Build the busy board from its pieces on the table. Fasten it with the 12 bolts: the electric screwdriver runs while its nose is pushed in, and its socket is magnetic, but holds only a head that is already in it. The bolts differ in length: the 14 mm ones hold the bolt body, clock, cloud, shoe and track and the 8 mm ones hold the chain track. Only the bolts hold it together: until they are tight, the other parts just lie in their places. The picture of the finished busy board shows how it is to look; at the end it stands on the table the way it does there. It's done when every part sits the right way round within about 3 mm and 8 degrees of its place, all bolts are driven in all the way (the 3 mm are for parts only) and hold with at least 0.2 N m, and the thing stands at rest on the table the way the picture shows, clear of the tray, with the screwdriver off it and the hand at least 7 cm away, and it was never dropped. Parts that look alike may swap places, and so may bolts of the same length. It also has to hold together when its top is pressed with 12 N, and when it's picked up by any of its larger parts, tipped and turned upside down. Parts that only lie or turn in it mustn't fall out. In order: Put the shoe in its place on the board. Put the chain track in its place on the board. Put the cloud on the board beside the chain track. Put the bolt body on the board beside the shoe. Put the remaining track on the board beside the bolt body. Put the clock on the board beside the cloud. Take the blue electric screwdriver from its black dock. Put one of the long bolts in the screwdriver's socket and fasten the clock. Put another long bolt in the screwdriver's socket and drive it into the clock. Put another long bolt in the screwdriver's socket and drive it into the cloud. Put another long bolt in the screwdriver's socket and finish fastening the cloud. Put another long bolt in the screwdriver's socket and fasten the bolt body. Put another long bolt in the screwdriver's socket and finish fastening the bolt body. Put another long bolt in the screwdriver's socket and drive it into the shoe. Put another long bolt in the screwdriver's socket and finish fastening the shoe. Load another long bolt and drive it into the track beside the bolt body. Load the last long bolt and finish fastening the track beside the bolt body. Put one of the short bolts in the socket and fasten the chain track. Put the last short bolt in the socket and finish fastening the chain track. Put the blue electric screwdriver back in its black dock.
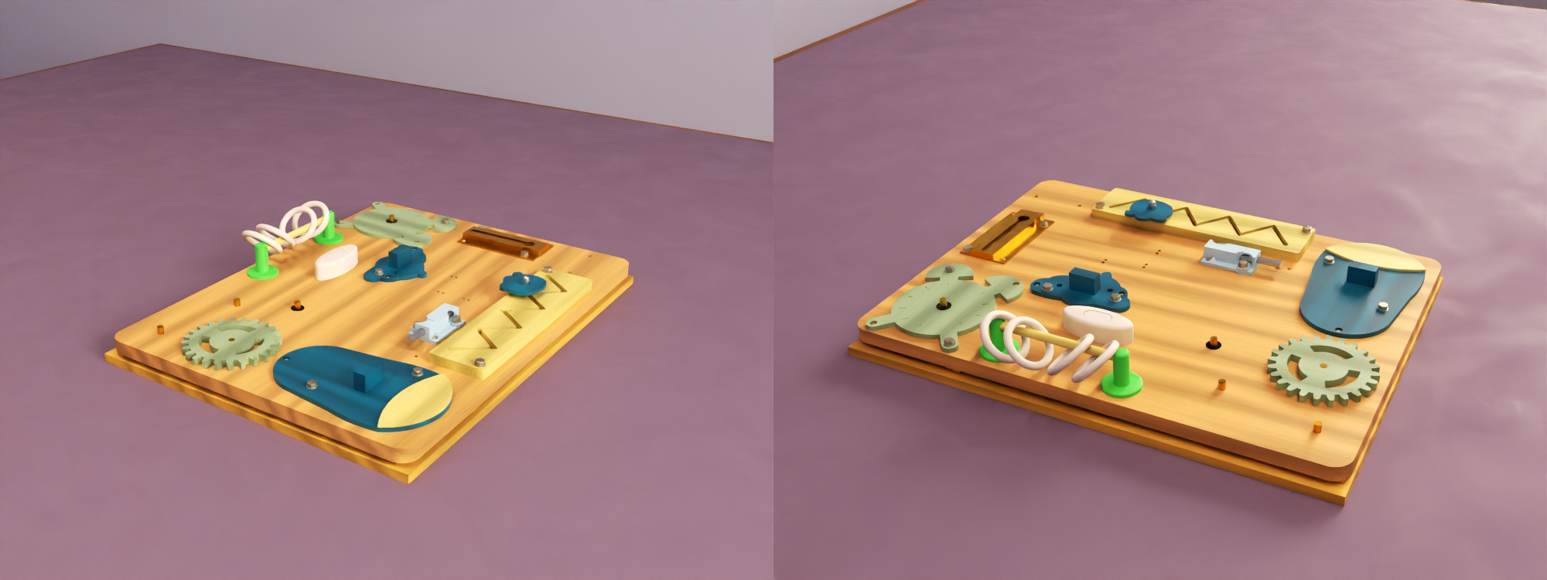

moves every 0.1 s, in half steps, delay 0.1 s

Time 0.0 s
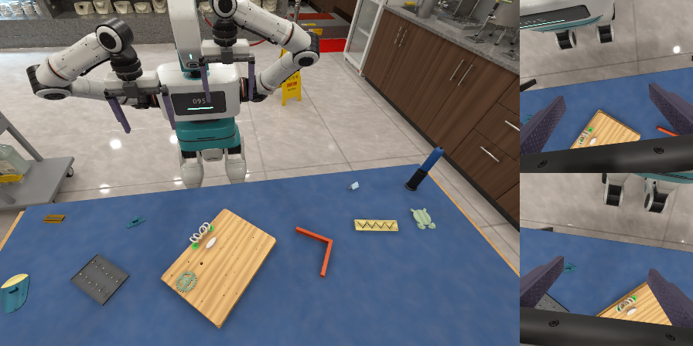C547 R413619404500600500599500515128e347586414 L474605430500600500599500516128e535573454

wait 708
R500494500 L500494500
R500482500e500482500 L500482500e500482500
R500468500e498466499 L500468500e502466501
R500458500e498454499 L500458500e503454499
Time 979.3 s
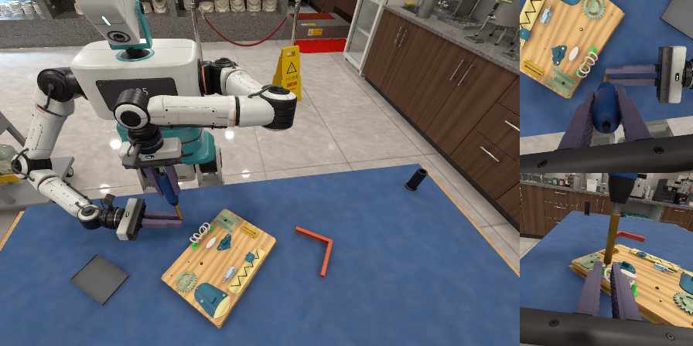C547 R437673354598517507507502400011e308648390 L436635353500600500401500484032e508577371

R487500501 L506480499
R474496500 L520476499
R464496496500498504500 L543482497
R459500493498498518500 L569502492
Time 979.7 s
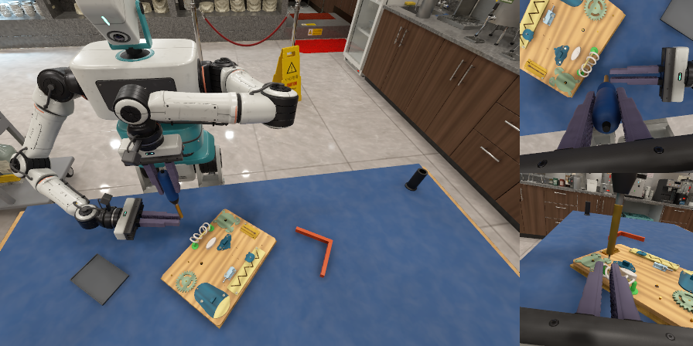C547 R432673354598518507507502400011e305646391 L439631353500600500401500484032e512576374

R451502492497500534513 L589520491
R428502487497500553500 L597528489
R407502483495498566520 L597528489
R395502478496498573500 L597528489
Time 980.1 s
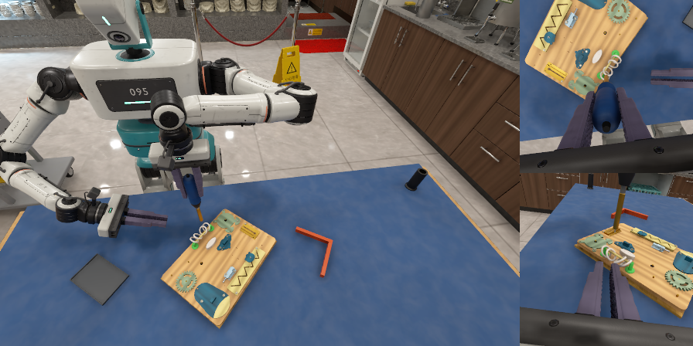C547 R419673352588547507507501400019e293625381 L459636351500600500401500484032e527582386

R391502477496500576506 L596528491
R386500477495502578500 L595528492
R385498476495500578504 L595528492
R386496477495500578500 L596526491
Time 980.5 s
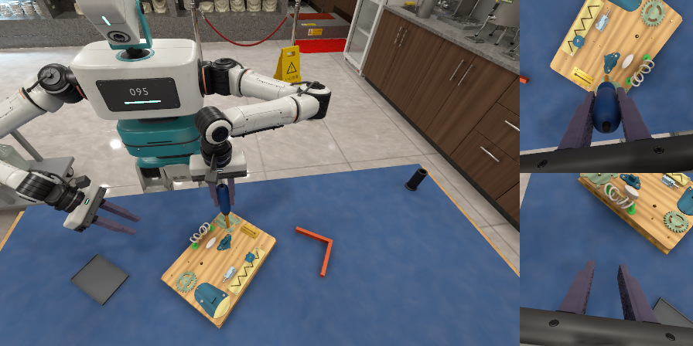C547 R395673347549587503506501400040e293612373 L480643349500600500401500484032e537587399

R396492481497500572500 L586528491
R419490486498498556500 L555530495
R445494493498498539500 L525528497
R472498499 L507516497
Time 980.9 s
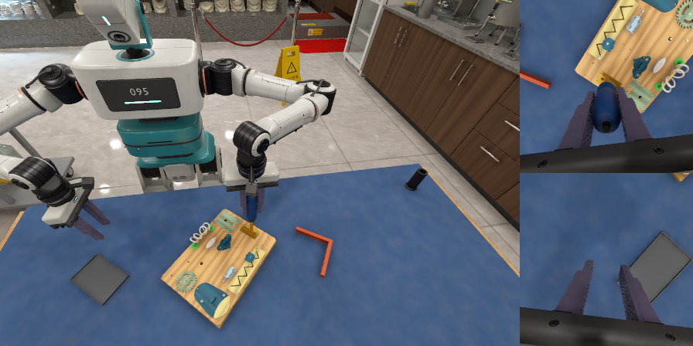C547 R375671342505600500505500400040e299607364 L496650347500600500401500484032e541590407

hold
R499500502501500503500
hold
hold
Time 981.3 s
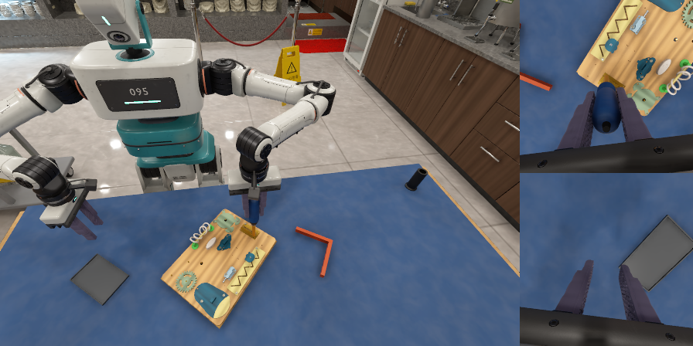C547 R373671342499600500505500400040e300607363 L496651347500600500401500484032e541590407

hold
hold
hold
hold
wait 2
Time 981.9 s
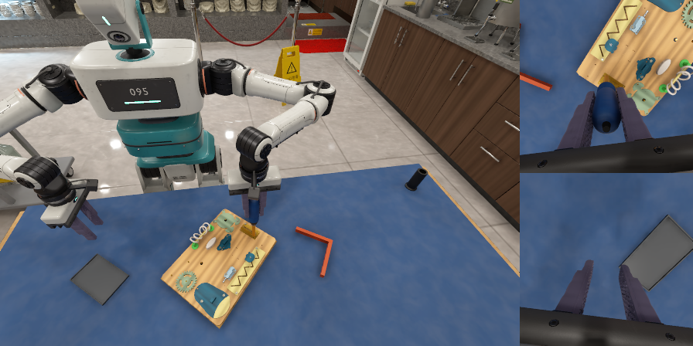C547 R373671342499600500506500400040e300607363 L496651347500600500401500484032e541590407

hold
hold
hold
hold
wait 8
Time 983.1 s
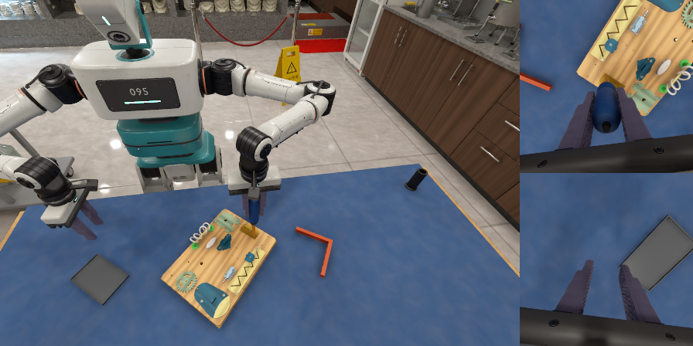C547 R373671342499600500506500400040e300607363 L496651347500600500401500484032e541590407

hold
hold
hold
hold
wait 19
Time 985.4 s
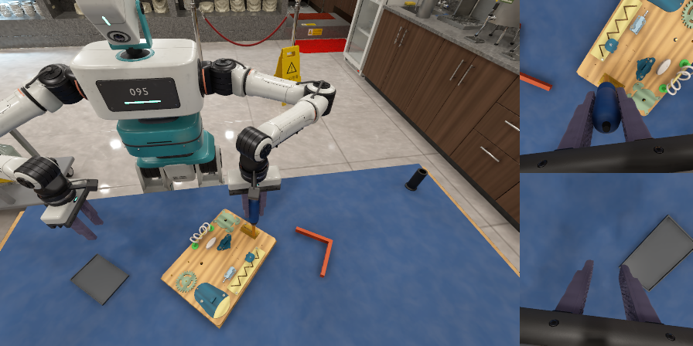C547 R373671342499600500506500400040e300607363 L496651347500600500401500484032e541590407

hold
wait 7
L499504502
L497508501
L499506502
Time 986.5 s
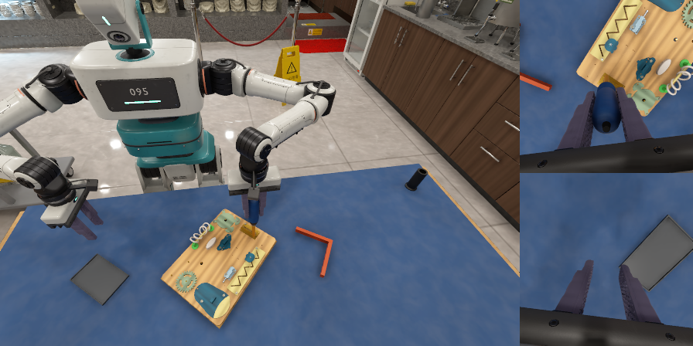C547 R373671342499600500506500400040e300607363 L496652347500600500401500484032e541591407

L500502500
L500502500
L500502500
L499502502
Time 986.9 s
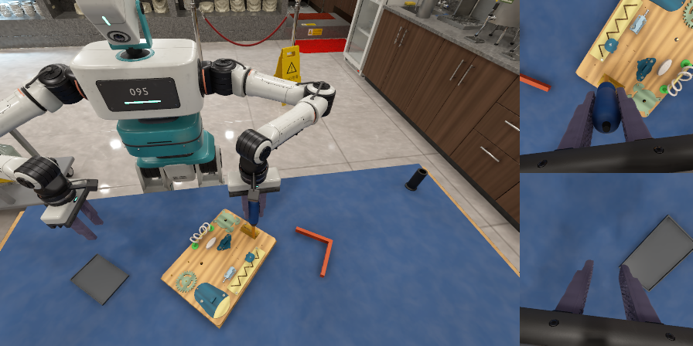C547 R373671342499600500506500400040e300607363 L496653347500600500401500484032e541591407

L499502502
L500502500
hold
hold
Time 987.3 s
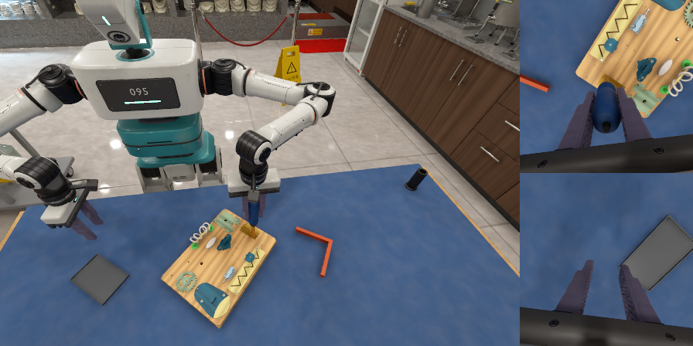C547 R373671342499600500506500400040e300607363 L496654347500600500401500484032e541591407

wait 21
L499502502
L500506500
L500506500
hold
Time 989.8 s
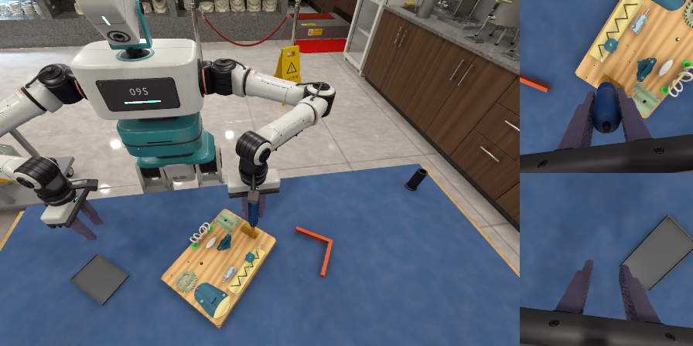C547 R373671342499600500506500400040e300607363 L496654347500600500401500484032e541591407

hold
hold
L500506500
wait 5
L500506500
hold
hold
hold
L500506500
hold
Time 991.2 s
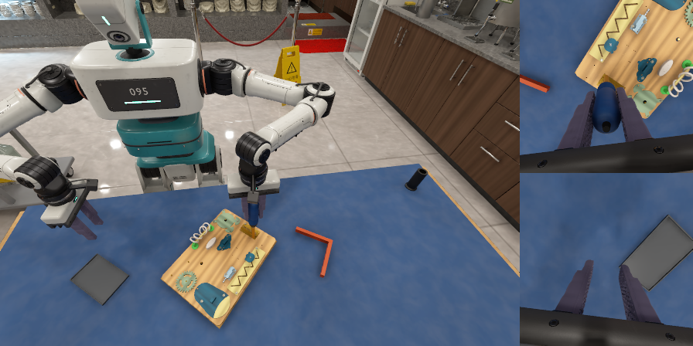C547 R373671342499600500506500400040e300607363 L496655347500600500401500484032e541591407

hold
L500508500
hold
hold
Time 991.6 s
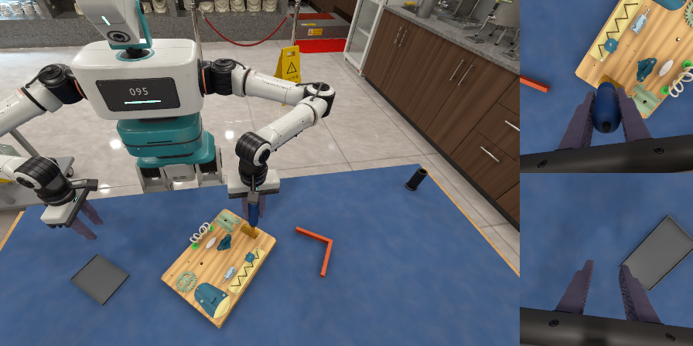C547 R373671342499600500506500400040e300607363 L496655347500600500401500484032e541592407

hold
hold
Le501494503
Re498498499 L500508500
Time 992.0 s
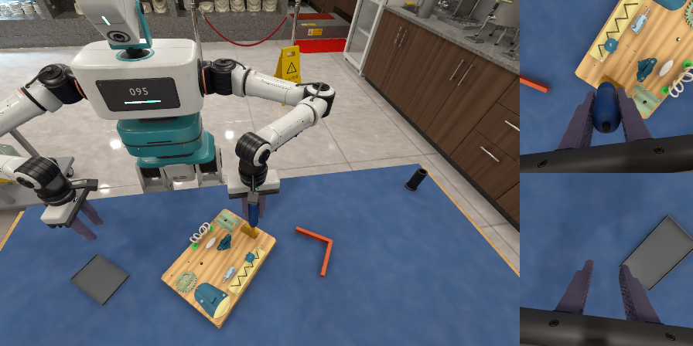C547 R373671342499600500506500400040e300607364 L496655347500600500401500484032e541591407

Le502500501
hold
hold
hold
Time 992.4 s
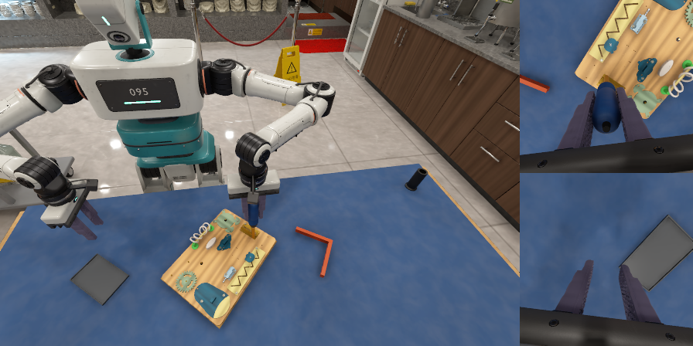C547 R373671342499600500506500400040e300607363 L496655347500600500401500484032e541591407

L500508500
hold
hold
L500508500
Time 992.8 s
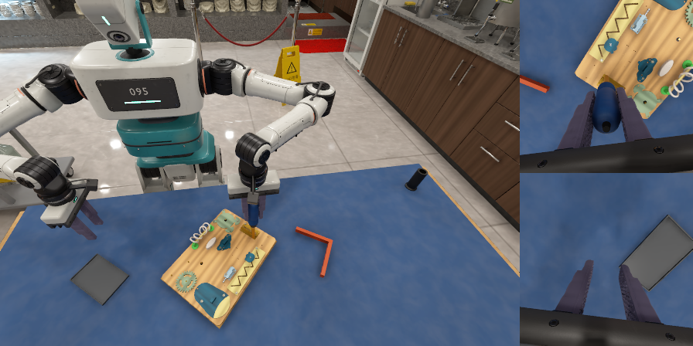C547 R373671342499600500506500400040e300607363 L496655347500600500401500484032e541591407

hold
hold
hold
L500508500
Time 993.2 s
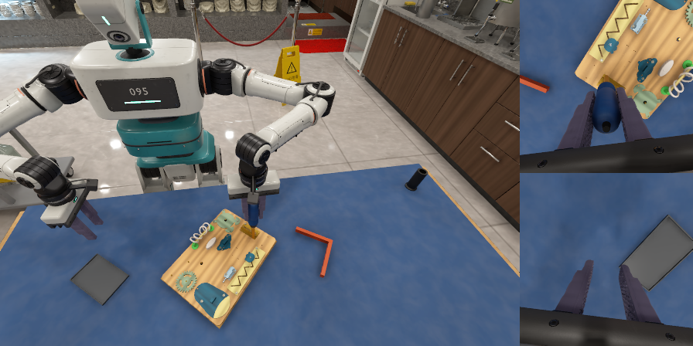C547 R373671342499600500506500400040e300607363 L496655347500600500401500484032e541591407

hold
hold
hold
hold
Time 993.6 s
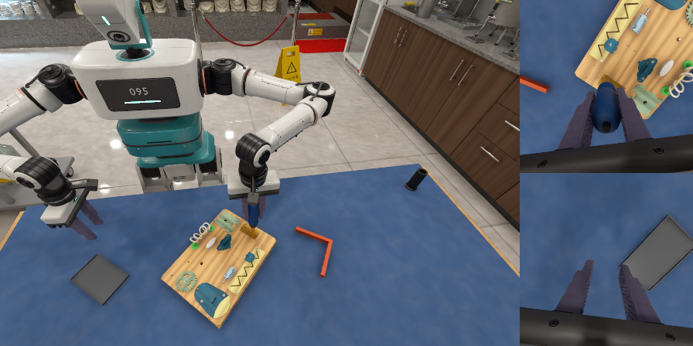C547 R373671342499600500506500400040e300607363 L496655347500600500401500484032e541591407

hold
hold
hold
hold
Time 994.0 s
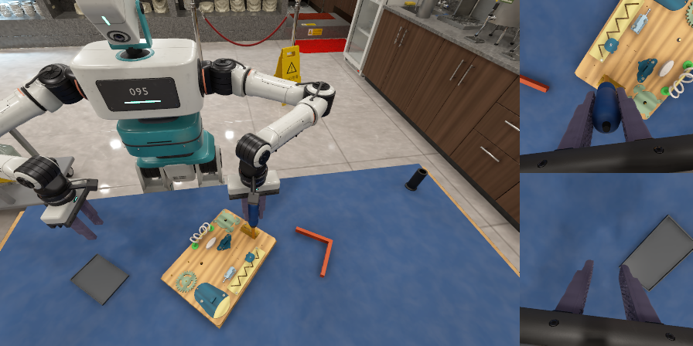C547 R373671342499600500506500400040e300607363 L496655347500600500401500484032e541591407

hold
hold
hold
hold
hold
hold
hold
hold
hold
hold
hold
hold
hold
hold
hold
hold
hold
hold
hold
L500508500
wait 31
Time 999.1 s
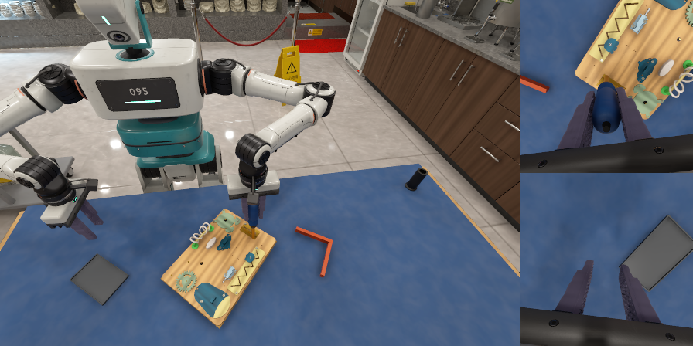C547 R373671342499600500506500400040e300607363 L496656347500600500401500484032e541591407

hold
hold
hold
hold
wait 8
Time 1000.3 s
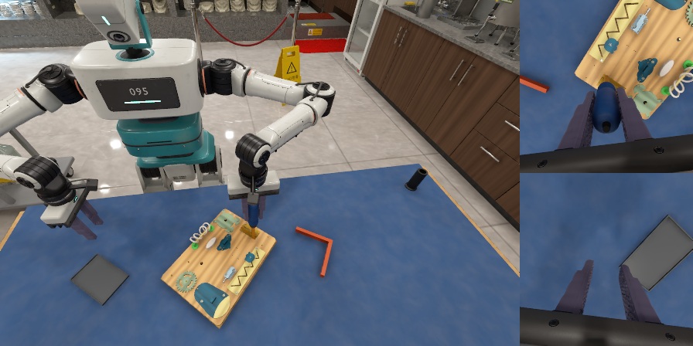C547 R373671342499600500506500400040e300607363 L496656347500600500401500484032e541591407

hold
hold
hold
hold
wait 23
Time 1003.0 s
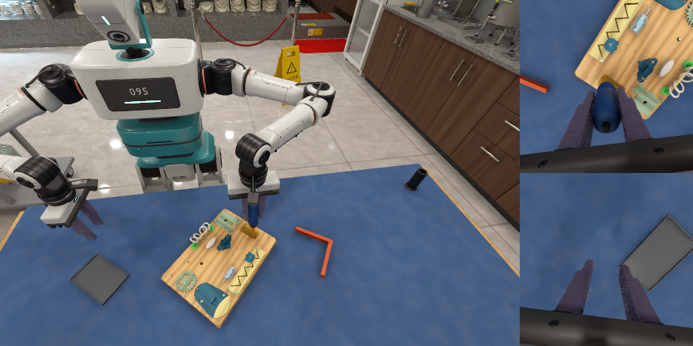C547 R373671342499600500506500400040e300607363 L496656347500600500401500484032e541591407

hold
hold
hold
hold
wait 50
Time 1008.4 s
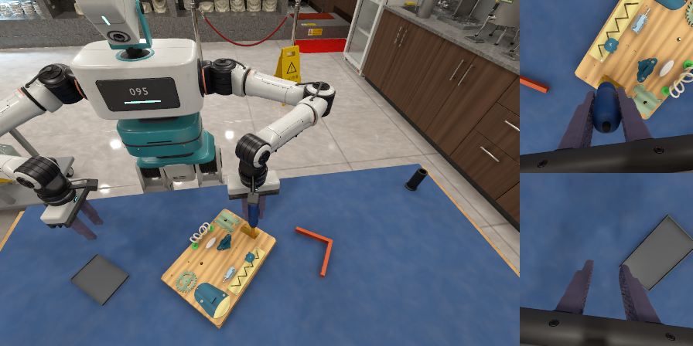C547 R373671342499600500506500400040e300607363 L496656347500600500401500484032e541591407

hold
hold
hold
hold
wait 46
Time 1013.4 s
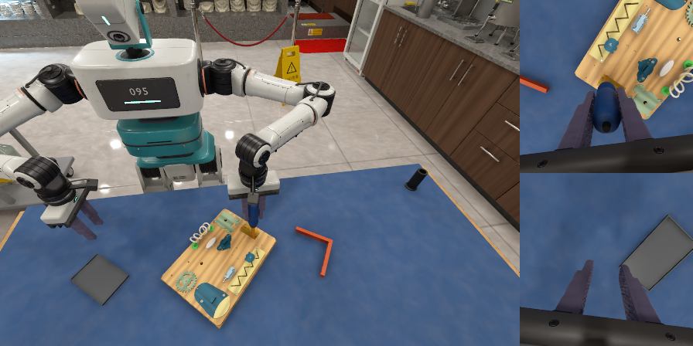C547 R373671342499600500506500400040e300607363 L496656347500600500401500484032e541591407

hold
hold
hold
hold
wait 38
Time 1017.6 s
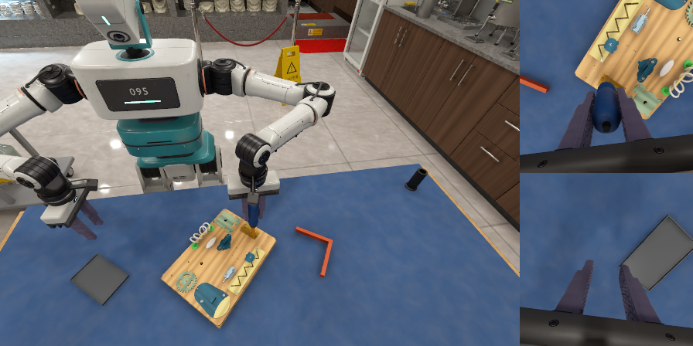C547 R373671342499600500506500400040e300607363 L496656347500600500401500484032e541591407

L500506500500498500500
L500502500500490500500
L500496500499486502500
L500496500
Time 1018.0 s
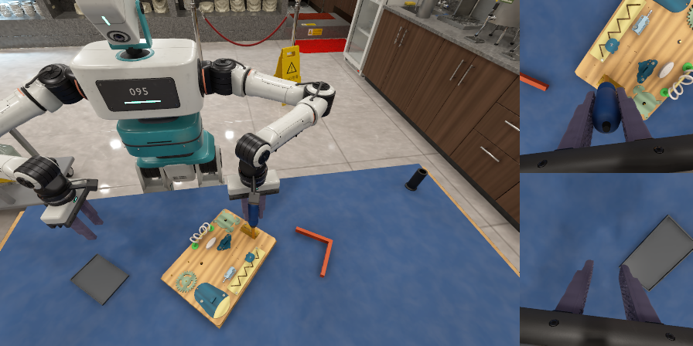C547 R373671342499600500506500400040e300607363 L496655347500600500402500478032e541591407

L500496500
L498494499500500500500
L498494499500502500500
L500494500500510500500
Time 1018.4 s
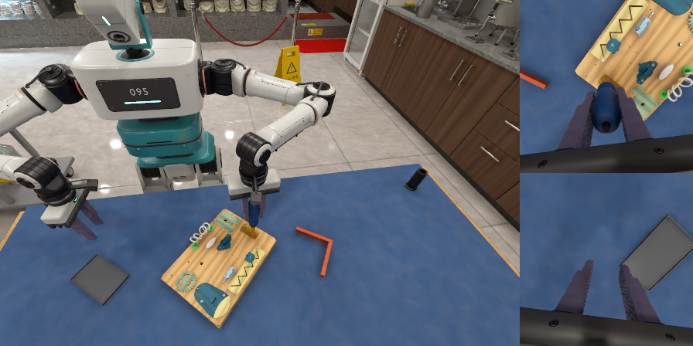C547 R373671342499600500506500400040e300607363 L496655347500600500402500478032e541591407

R500500500 L500496500500514500500
L499502502
L499508502
L500510500
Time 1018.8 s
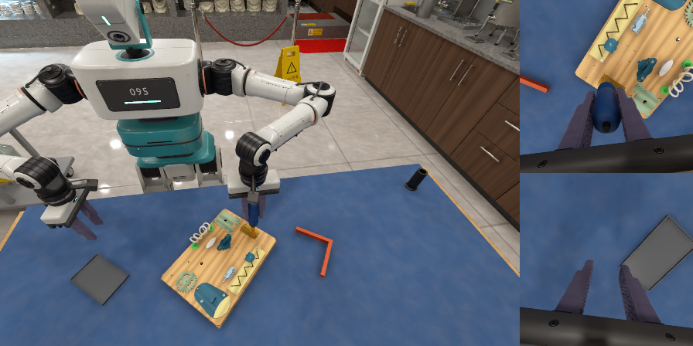C547 R373671342499600500506500400040e300607363 L496655347500600500401500484032e541591407

L500510500
hold
hold
hold
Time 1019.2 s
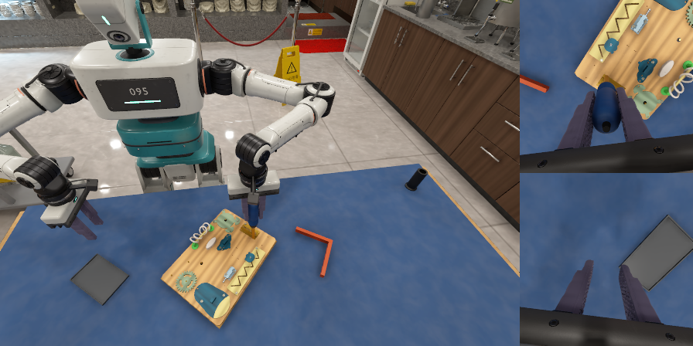C547 R373671342499600500506500400040e300607363 L496655347500600500401500483032e541591407

hold
hold
hold
hold
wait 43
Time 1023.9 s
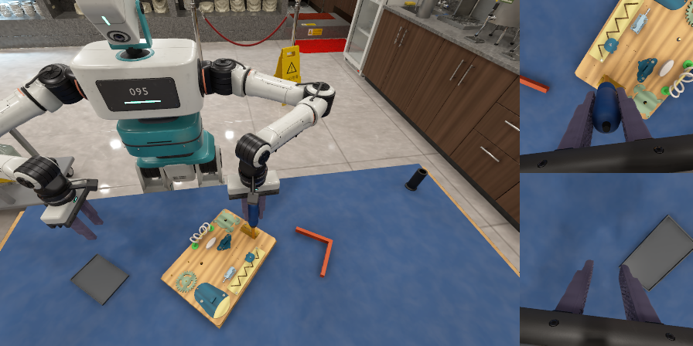C547 R373671342499600500506500400040e300607363 L496655347500600500401500484032e541591407

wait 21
L500502500501494503500
L500496500501488503500
L500492500500488500500
L499488502
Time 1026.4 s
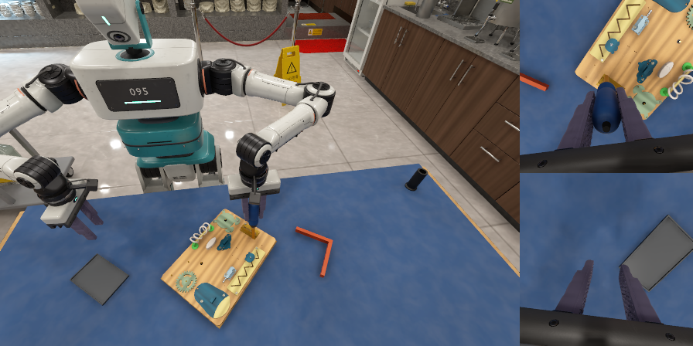C547 R373671342499600500506500400040e300607363 L496655347500600501402500479032e541591407

L499480502
L500478500
L501464498500502500500
L501442498
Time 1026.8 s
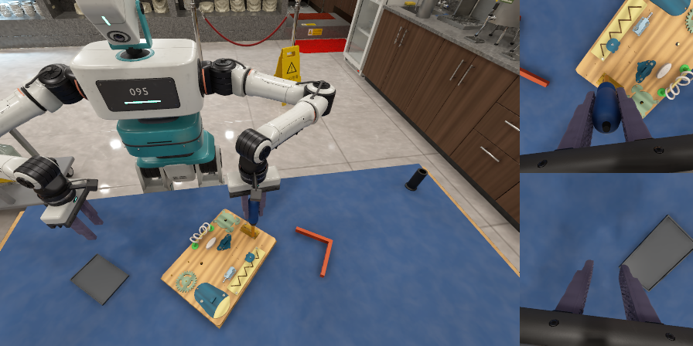C547 R373671342499600500506500400040e300607363 L496651347500600501403500478032e541589407

L500420500500504500500
L500404500500508500500
L499414502500508500500e494466491
L499436502500506500500
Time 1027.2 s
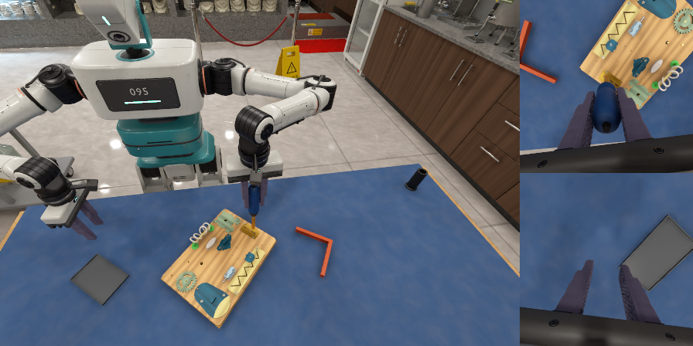C547 R373671342499600500506500400040e300607363 L496633347500600500402500482032e540583405

L500464500500504500500
hold
L500498500
hold
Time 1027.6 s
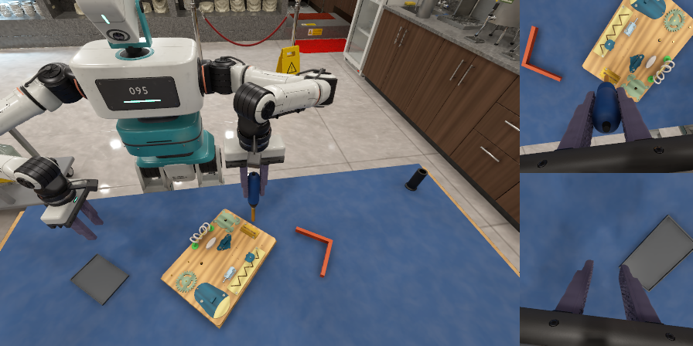C547 R373671342499600500506500400040e300607363 L496627347500600500401500484032e539582405

hold
hold
L500498500
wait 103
B499500498
R496500502 L495498497500502500500 B498500492
R487500506501504498500 L488498490500504500500 B495500482
R477500509501506498500 L477498480500506500500 B492500472
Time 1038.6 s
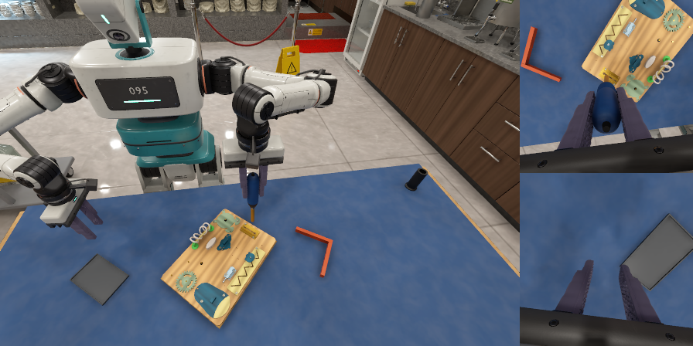C547 R370671344499600500504500400040e297606368 L494627346499600500401500487032e538581401

R471500512500508500500 L471496479500508500500 B490500462
R472500513500508500500 L468496479500508500500 B488501454
R474500514500508500500 L470498480500508500500 B486501446
R476500515500508500500 L472498484498508499500 B483501439
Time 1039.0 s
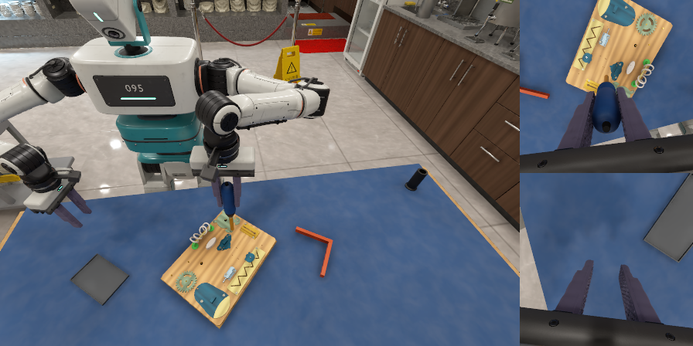C547 R353671357500600500485500401040e283605395 L474627336499600501400499505032e525581382

R479500515500506500500 L471498486498508499500 B482501433
R481498514500506500500 L473496490500506500500 B481501428
R485498512500506500500 L478498493499504502500 B480501425
R488500511500504500500 L482498495499504502500 B479502422
